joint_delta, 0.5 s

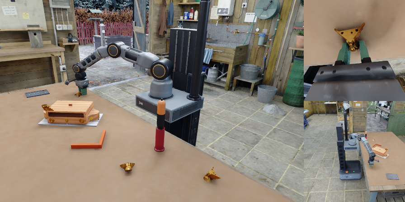R joints 64 67 55 -1 59 -65, 321 -542 16, -2 1 -100, 2 -100 -1, 28. Torso joints 458. Base. Camera 922 816 549, -64 -66 -39, -73 69 3

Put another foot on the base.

R497474503500522502499
